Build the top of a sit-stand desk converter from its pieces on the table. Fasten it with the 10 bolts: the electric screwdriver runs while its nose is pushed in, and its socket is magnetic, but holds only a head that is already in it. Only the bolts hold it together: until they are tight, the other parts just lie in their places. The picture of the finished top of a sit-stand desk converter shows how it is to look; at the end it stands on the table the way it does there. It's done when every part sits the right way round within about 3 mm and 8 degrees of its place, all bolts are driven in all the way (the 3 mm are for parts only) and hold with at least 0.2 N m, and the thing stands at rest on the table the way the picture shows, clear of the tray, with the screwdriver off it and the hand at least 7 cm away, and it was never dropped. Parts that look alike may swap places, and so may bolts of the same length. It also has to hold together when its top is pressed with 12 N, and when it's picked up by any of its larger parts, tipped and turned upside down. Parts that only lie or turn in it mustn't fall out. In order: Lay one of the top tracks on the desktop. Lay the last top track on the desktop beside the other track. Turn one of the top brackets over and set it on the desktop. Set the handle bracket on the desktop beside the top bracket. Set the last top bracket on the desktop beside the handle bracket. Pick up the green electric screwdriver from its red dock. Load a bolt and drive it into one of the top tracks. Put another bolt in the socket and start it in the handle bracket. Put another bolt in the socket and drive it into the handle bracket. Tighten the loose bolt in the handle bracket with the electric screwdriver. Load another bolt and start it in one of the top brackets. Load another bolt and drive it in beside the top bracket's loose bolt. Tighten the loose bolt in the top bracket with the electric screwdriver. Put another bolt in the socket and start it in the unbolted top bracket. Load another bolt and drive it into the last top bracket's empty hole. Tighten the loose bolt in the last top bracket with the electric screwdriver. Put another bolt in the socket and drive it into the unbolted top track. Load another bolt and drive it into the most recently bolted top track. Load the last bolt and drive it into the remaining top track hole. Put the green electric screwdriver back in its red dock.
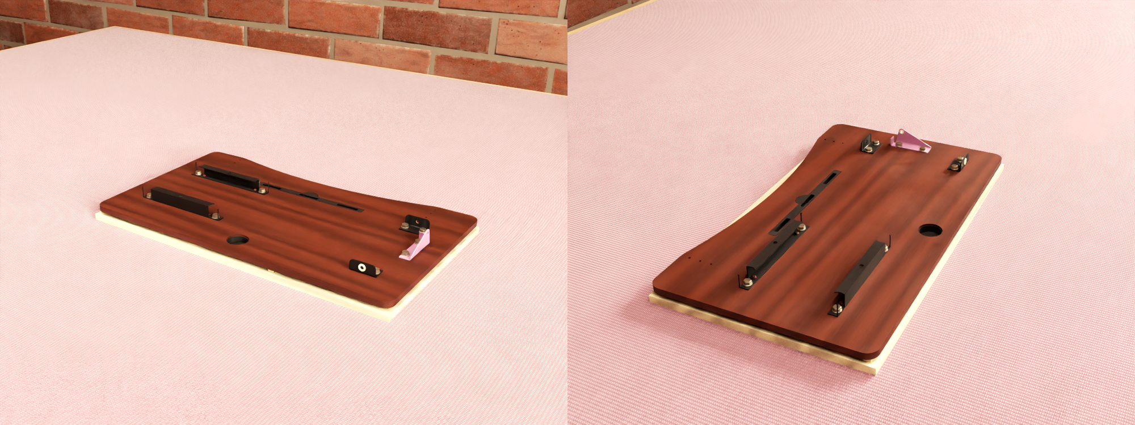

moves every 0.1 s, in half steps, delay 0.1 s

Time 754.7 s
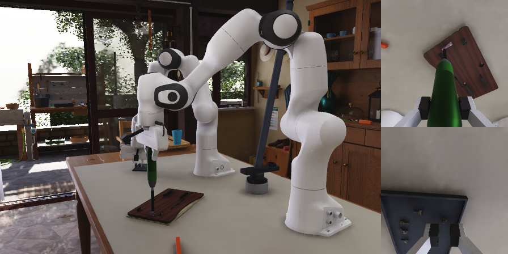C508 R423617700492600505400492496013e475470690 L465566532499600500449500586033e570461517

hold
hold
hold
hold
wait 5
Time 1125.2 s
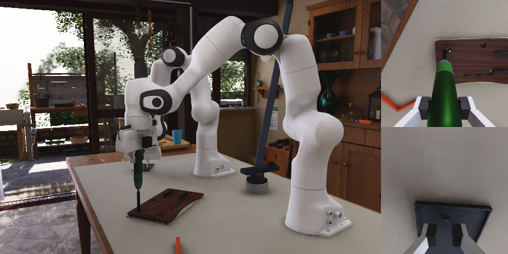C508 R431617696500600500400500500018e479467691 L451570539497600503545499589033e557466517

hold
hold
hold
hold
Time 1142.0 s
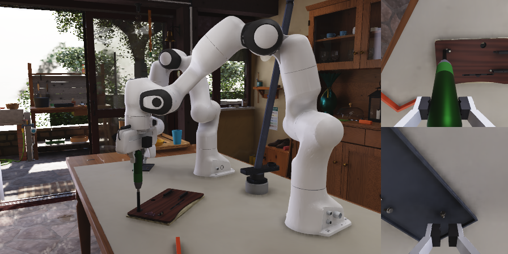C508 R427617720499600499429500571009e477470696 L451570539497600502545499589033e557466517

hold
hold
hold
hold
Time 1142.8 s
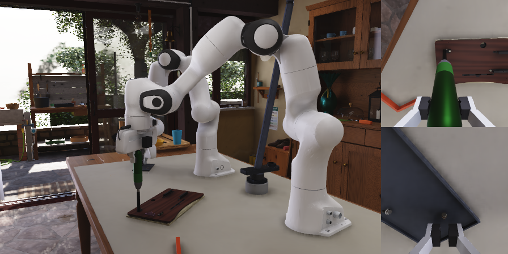C508 R428619720499600499429500571009e475471696 L451570539497600502545499589033e557466517

R500506500
Re491504489
R501504502
R500504500
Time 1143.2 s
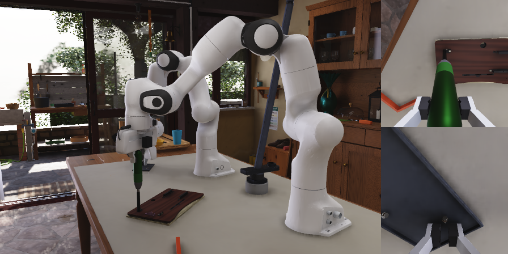C508 R428620720499600499429500571009e474472695 L451570539497600503545499589033e557466517

R500504500 L500500500
R497502499503500501500
R500500500
R500500500500500500500
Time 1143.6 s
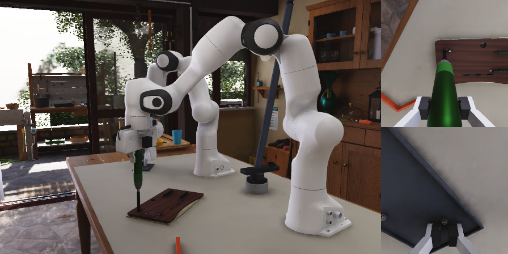C508 R428620720499600500429499571009e473472694 L451570539497600503545499589033e557466517

R500500500
hold
hold
hold
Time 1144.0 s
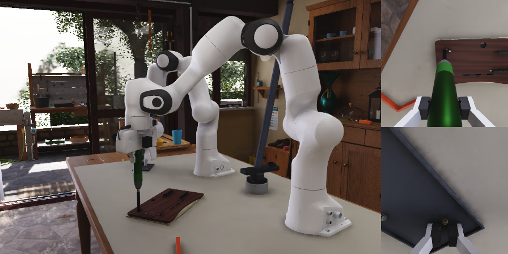C508 R428620720499600500429499571009e473472695 L451570539497600503545499589033e557466517

hold
hold
hold
hold
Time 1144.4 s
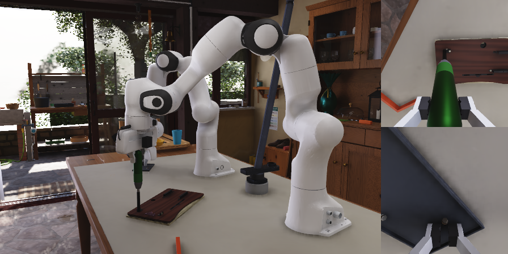C508 R428620720499600500429499571009e473472695 L451570539497600503545499589033e557466517

hold
hold
hold
hold
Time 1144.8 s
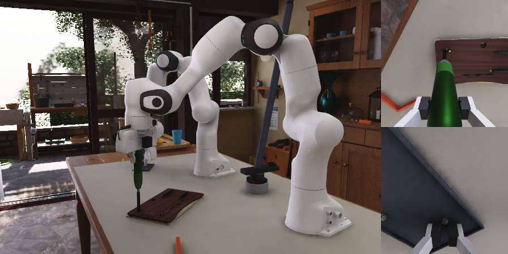C508 R428620720499600500429499571009e473472695 L451570539497600503545499589033e557466517

hold
hold
hold
hold
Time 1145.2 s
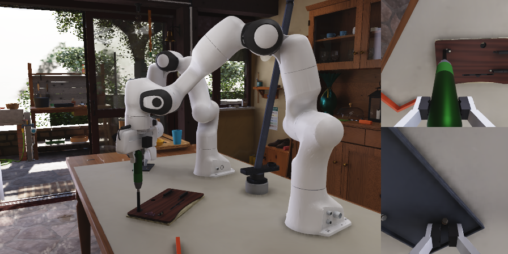C508 R428620720499600500429499571009e473472695 L451570539497600503545499589033e557466517

R500500500500500500491
hold
hold
hold
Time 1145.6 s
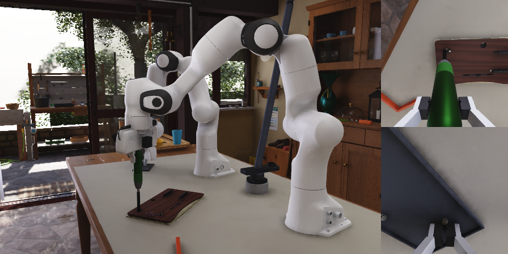C508 R428620720499600500429499571002e473472695 L451570539497600502545499589033e557466517

hold
hold
hold
hold
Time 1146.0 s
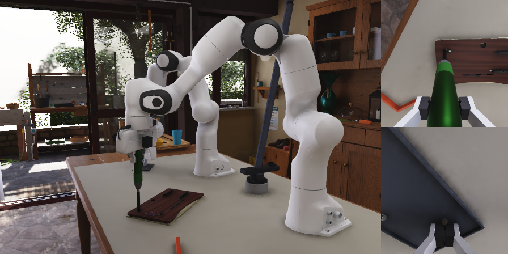C508 R428620720499600500429499571002e473472695 L451570539497600502545499589033e557466517

hold
hold
hold
hold
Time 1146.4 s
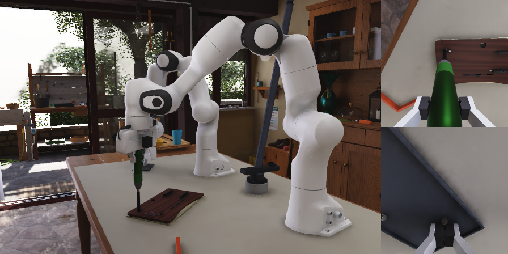C508 R428620720499600500429499571002e473472695 L451570539497600502545499589033e557466517

hold
hold
hold
hold
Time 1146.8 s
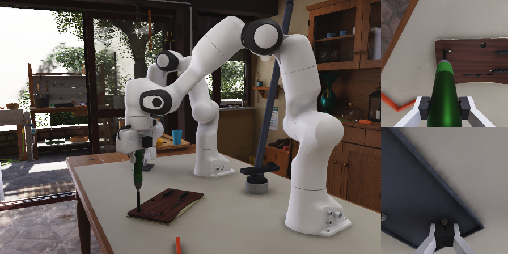C508 R428620720499600500429499571002e473472695 L451570539497600502545499589033e557466517

hold
hold
hold
hold
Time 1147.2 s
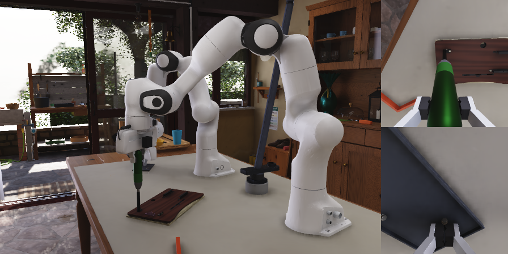C508 R428620720499600500429499571002e473472695 L451570539497600502545499589033e557466517

hold
hold
hold
hold
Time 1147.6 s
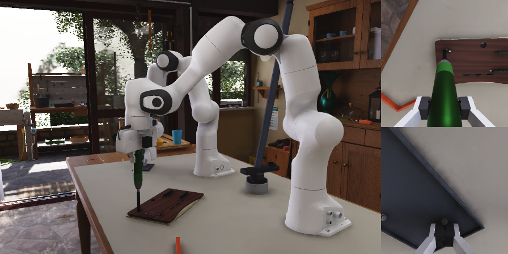C508 R428620720499600500429499571002e473472695 L451570539497600502545499589033e557466517

hold
hold
R500484500
R500460500
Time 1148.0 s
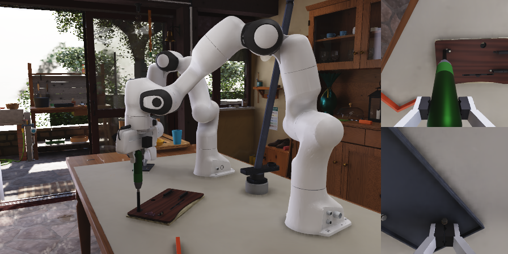C508 R428619720499600500429500571002e474471694 L451570539497600502545499589033e557466517

R490444481498494497500
R478448452494484492500
R467456428492474488500
R461466415490470488500 L500500500
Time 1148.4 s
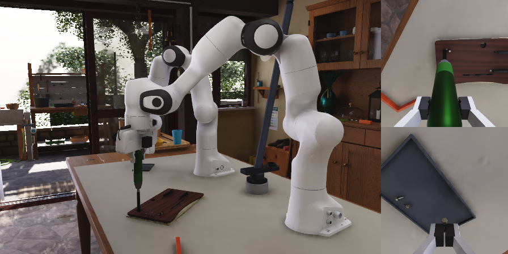C508 R424609711504600497422505563002e483465688 L451570539497600503545499589033e557466517

R461474408487470487500
R463478404485470488500
R471482402485468488500
R479484399483468489500
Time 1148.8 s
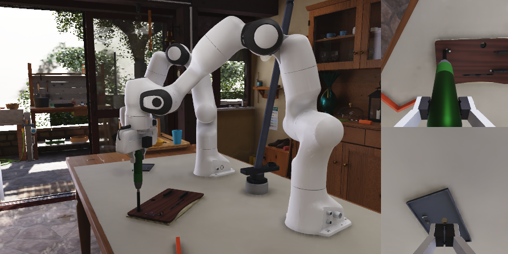C508 R417604691515598490411518542002e483464683 L451570539497600503545499589033e557466517

R491488398482470488500
R499492397481470489500
R508496396480470492500
R515498396480470492500
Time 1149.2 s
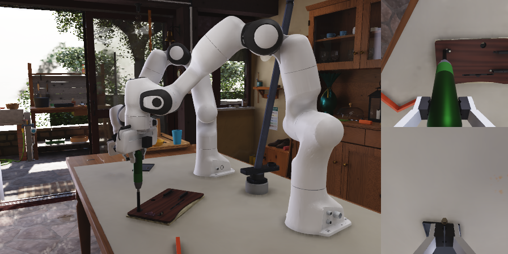C508 R416602669526595482406529518002e482465678 L451570539497600503545499589033e557466517

R518500397480472492500
R521500397478472493500
R521500397478472493500
R521498397477474494500
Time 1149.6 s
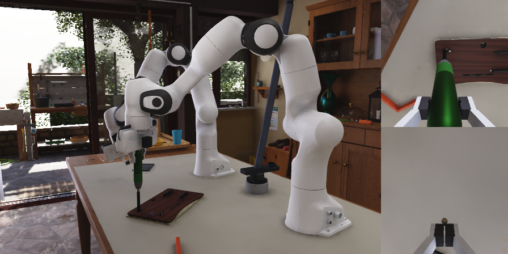C508 R421601647536590476407535493002e480466674 L451570539497600503545499589033e557466517

R523500396476474492500
R519498399475474495500
R521500397475474495500
R519498399475476495500
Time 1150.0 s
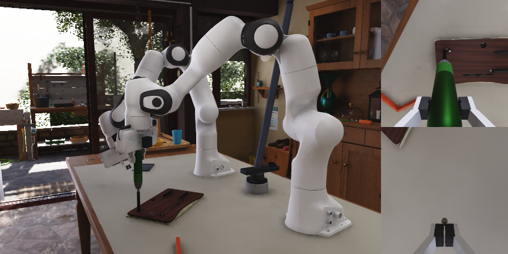C508 R425601628544584470411536471002e477468671 L451570539497600503545499589033e557466517

R522500399473476496500e471522488
R525502397472476497500
R532504400472478497500
R538504405471478495500
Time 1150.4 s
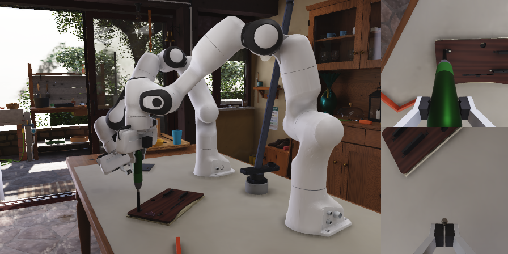C508 R432601604554576463421530446002e470473666 L451570539497600503545499589033e557466517

R547506411469478497500
R558508414470480498500
R568510417470480498500
R572512424470482498500
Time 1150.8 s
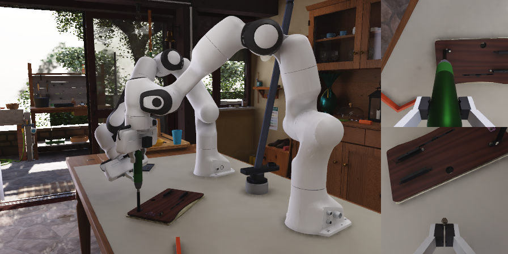C508 R444602586562566458433518428002e466478662 L451570539497600503545499589033e557466517

R572514431470484498500
R572516435471484500500e472530490
R565526443477488501500
R554536455484494498500
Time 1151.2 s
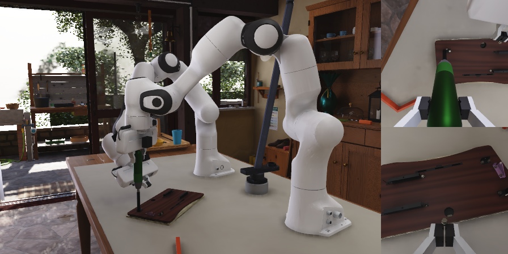C508 R459606572568557454442502418002e461484659 L451570539497600503545499589033e557466517

R540540466492498498500
R529540479
R516530487
R507518496
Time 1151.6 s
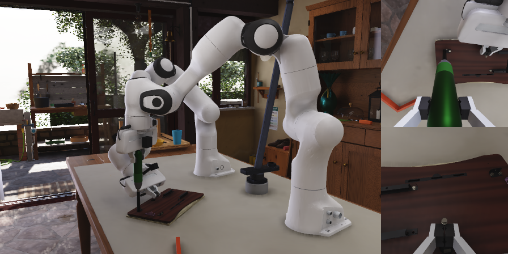C508 R466614567569554452443500418002e456491656 L451570539497600503545499589033e557466517

R500508500
R501506502
R501506502
R500506500
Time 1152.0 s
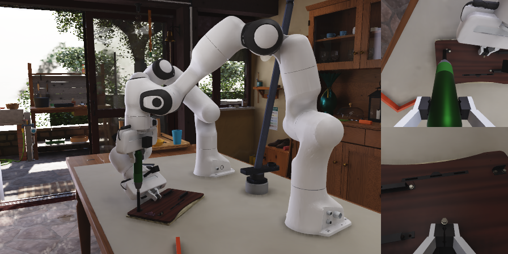C508 R466615567569554452443500418002e456492655 L451570539497600503545499589033e557466517

L500496500
R500508500 L500490500
L502484503
L506480508
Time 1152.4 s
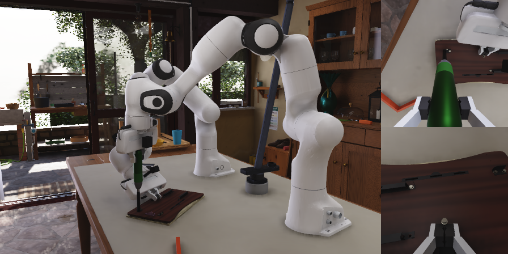C508 R466615567569554452443500418002e456492655 L451568539497600502545499589033e558466517

L508488516
L510498519
L508500516
hold
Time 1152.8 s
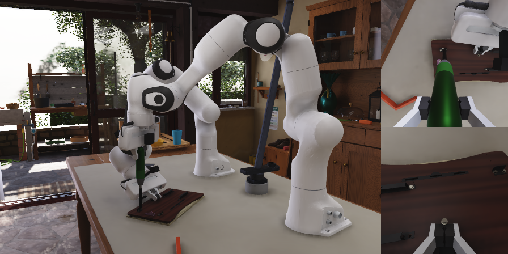C508 R466615567569554452443500418002e456492655 L453567542497600502545500589033e559465518

hold
hold
hold
hold
